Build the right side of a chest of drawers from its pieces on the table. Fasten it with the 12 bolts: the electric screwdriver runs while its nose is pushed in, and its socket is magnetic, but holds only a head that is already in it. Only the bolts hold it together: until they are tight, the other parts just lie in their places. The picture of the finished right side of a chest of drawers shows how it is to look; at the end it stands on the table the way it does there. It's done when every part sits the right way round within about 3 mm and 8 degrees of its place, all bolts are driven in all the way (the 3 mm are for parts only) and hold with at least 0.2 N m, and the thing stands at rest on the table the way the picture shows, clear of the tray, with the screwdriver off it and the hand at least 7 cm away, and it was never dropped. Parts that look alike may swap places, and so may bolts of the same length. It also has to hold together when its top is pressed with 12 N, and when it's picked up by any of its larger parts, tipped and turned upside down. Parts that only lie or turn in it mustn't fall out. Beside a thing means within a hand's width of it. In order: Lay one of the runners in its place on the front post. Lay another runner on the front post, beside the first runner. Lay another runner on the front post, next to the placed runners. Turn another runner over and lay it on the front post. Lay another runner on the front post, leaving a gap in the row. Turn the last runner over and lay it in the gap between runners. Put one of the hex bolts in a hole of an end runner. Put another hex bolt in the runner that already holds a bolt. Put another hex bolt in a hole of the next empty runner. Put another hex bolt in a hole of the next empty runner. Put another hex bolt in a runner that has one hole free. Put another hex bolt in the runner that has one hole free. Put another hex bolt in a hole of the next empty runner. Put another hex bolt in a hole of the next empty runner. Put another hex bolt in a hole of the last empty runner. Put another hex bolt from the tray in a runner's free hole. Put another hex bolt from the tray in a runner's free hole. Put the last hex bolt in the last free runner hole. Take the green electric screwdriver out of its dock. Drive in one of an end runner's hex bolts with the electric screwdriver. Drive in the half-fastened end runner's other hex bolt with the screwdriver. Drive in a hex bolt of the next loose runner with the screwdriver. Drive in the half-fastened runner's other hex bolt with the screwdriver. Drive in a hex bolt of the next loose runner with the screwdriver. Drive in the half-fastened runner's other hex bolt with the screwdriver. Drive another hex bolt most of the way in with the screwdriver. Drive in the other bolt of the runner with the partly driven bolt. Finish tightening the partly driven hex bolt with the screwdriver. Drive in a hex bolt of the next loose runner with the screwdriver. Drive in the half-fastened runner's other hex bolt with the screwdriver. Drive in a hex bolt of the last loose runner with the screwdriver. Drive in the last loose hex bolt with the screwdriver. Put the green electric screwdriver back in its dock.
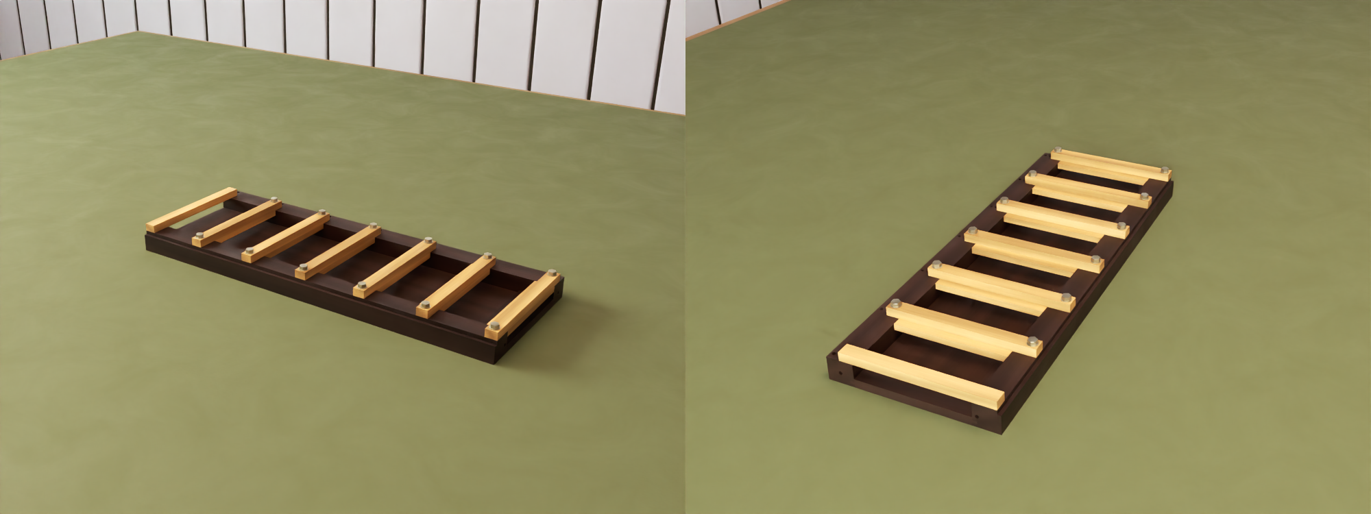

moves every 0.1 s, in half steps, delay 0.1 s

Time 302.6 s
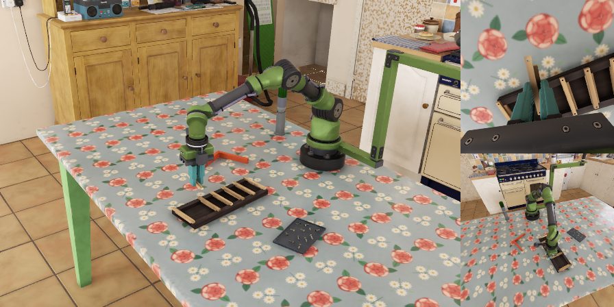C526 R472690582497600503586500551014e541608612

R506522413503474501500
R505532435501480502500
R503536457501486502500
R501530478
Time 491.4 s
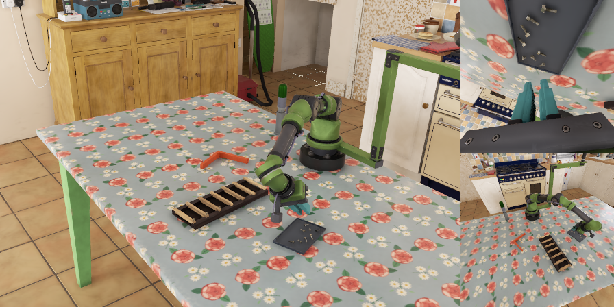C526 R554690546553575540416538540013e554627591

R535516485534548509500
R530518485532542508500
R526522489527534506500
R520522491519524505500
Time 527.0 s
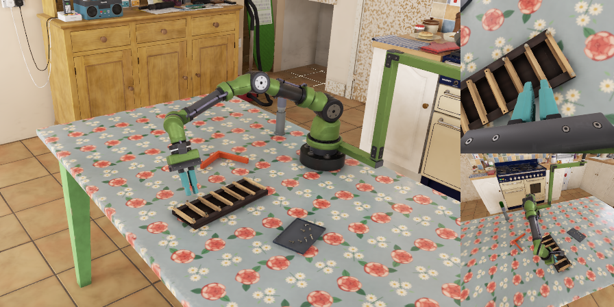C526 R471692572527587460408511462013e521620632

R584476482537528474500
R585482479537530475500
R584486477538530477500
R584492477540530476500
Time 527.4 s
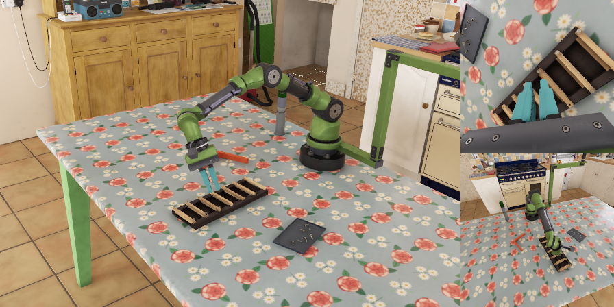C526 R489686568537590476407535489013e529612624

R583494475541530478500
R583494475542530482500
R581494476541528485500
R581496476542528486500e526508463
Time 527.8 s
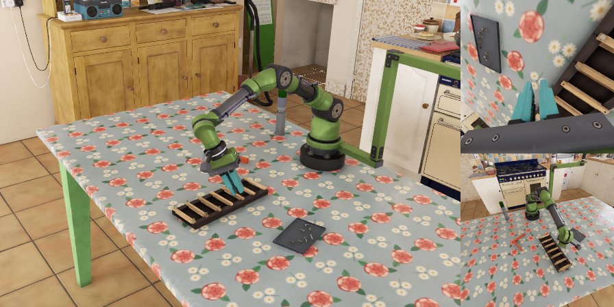C526 R507685563547588494415547523013e536611615

R585500475544528486500
R587502474545528487500
R586506472545526489500
R584514473546526491500
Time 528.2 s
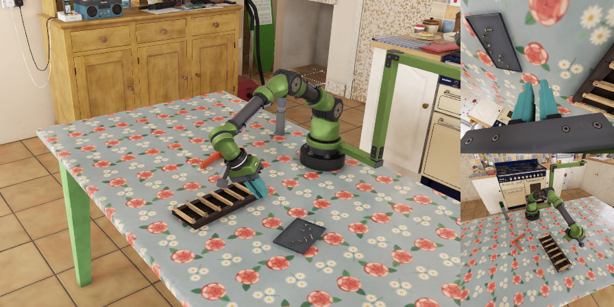C526 R525684558556582512427542554013e543613606

R582520474547526493500
R580524474548524495500
R580530474546522496500
R569536477538518497500
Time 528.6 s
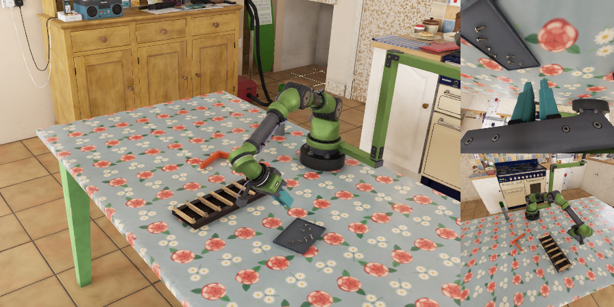C526 R543688552563572528442521578013e549621596

R550538481530512498500
R534534488520508500500
R519526494511504500500
R507518497
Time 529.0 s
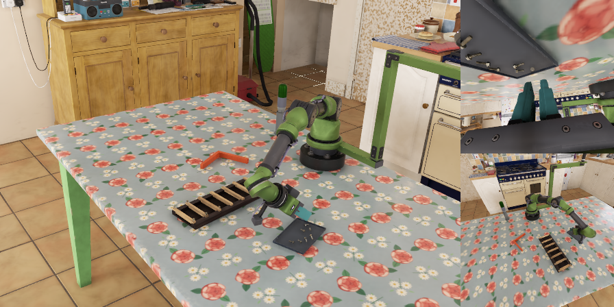C526 R555696548567564537450502587013e553632590

R502512499502502499500
R500506500
hold
hold
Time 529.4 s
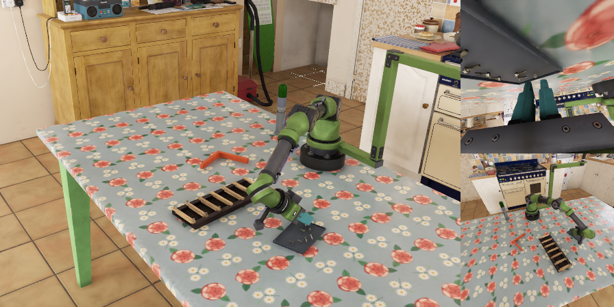C526 R556699548568563538451500587013e553635589

R500500500
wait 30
R500504500500502500500
R500512500500506500500
R500516500
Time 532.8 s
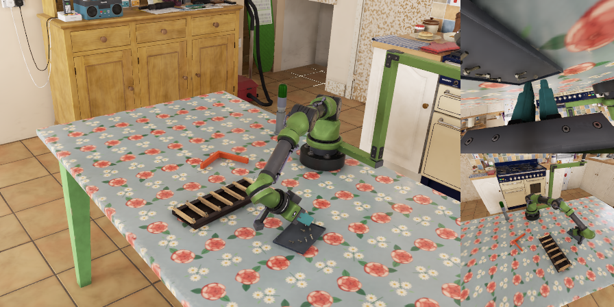C526 R556699548568563537452500588013e553635589

R500512500
hold
R500502500
R500500500498500501487
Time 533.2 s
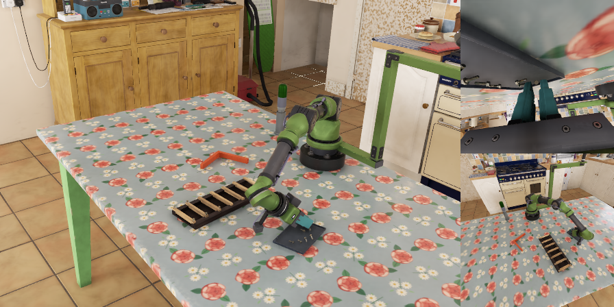C526 R556701548569563536454500589013e553636589

R500500500
hold
hold
hold
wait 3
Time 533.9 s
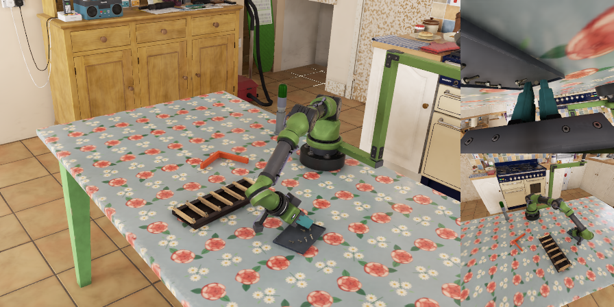C526 R556701548569563536454500589013e553635589

hold
hold
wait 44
R498494501
R496486502
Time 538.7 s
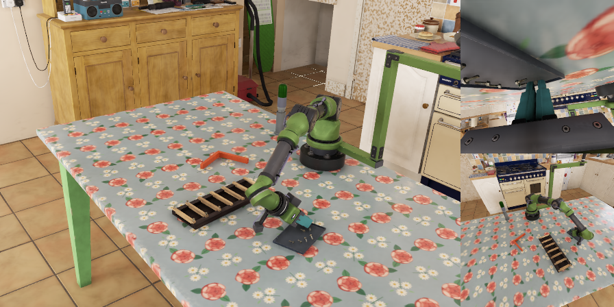C526 R556701548569563536454500589006e553635589

R485474506491496499500
R473462514483492501500
R457456521472488501500
R443460529462482503500
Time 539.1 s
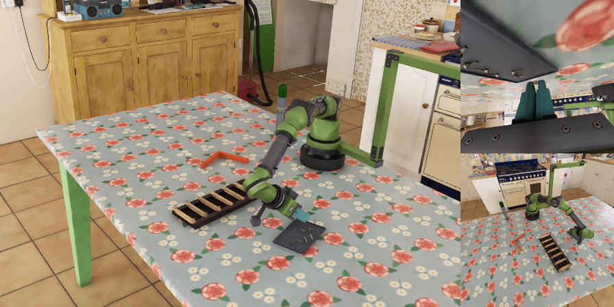C526 R553696549568565533451506587006e553629591

R434466533456478504500
R430472534455476506500e474440550
R427478533453474507500
R425484534454474509500
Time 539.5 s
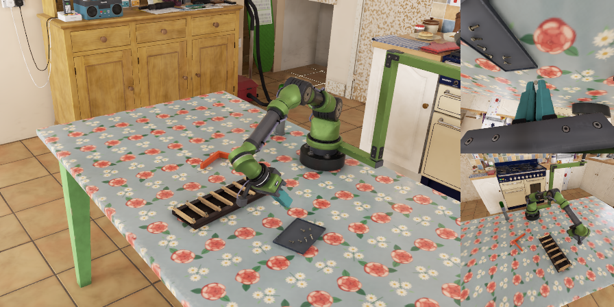C526 R539689556562576521439530573006e548615600

R427488533456472510500
R426490531457472512500
R424492530456472514500
R423496533456470514500
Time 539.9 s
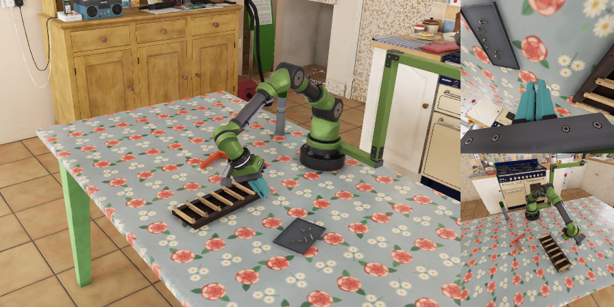C526 R523686563554584506424546546006e543607611

R423498533459470515500
R425498532460470519500
R426500530461468521500
R424504530461468521500
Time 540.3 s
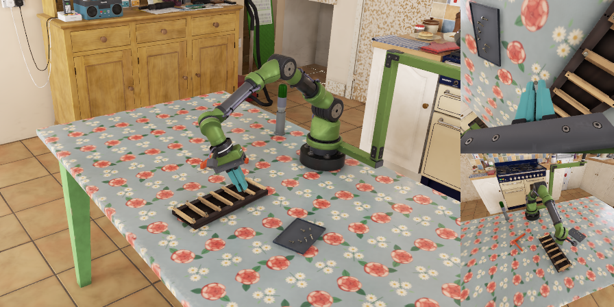C526 R507685570544589489412545512006e538603621

R422506531462468523500
R421508529463470525500
R423516528463470526500
R423524528466470528500
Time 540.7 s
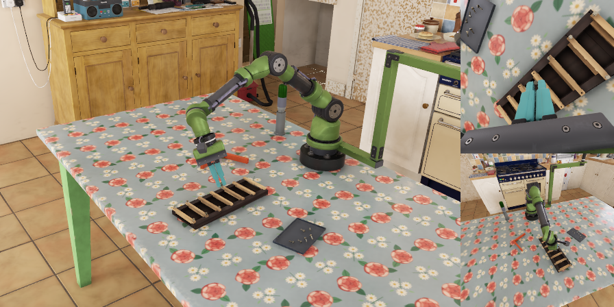C526 R490686576534590472406528479006e531604630

R434528524472474525500
R451532517478480520500
R470530511487486514500
R483526507492492508500
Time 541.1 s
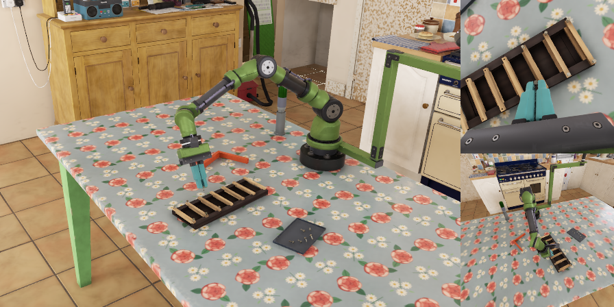C526 R476692581525587458410505458006e524609638

R493520503495498504500
R497512499
R500506500
hold
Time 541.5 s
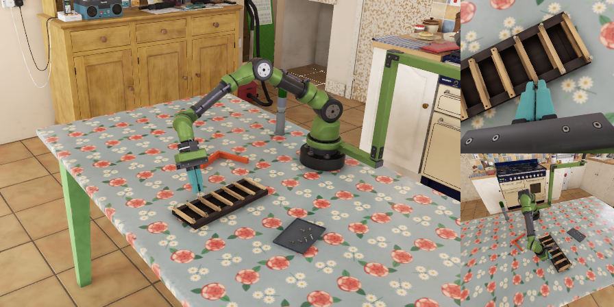C526 R474696581522587455411500455006e522612640

hold
hold
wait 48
R500504500
R500506500
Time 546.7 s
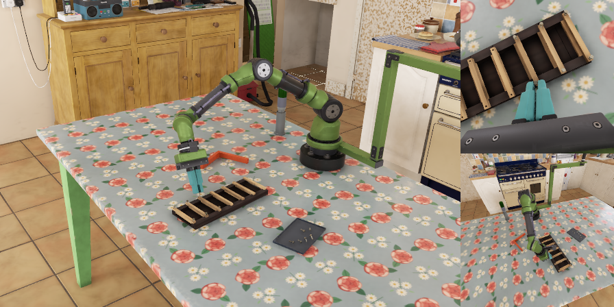C526 R474697582522587455411500455006e522612640

R500506500
R499504498
R499504498
hold
